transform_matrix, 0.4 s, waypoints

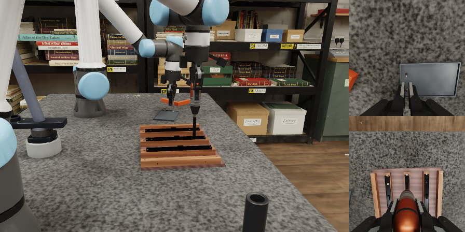R 487 17 187, 0 -1 -100, 0 -100 1, 34. L 442 421 58, -5 1 -100, -29 -96 0, 6. Camera 337 -841 379, 9 95 -30, 100 -9 1
right matrix: 1.000 -0.003 0.004 0.487 -0.003 -1.000 -0.005 0.017 0.004 0.005 -1.000 0.187; gripper: 0.034
left matrix: 0.955 -0.294 -0.047 0.442 -0.294 -0.956 0.010 0.421 -0.048 0.005 -0.999 0.058; gripper: 0.006

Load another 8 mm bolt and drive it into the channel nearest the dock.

right matrix: 1.000 -0.003 -0.002 0.486 -0.003 -1.000 -0.007 0.016 -0.002 0.007 -1.000 0.183; gripper: 0.000
left matrix: 0.955 -0.294 -0.047 0.441 -0.294 -0.956 0.010 0.421 -0.048 0.005 -0.999 0.058; gripper: 0.008
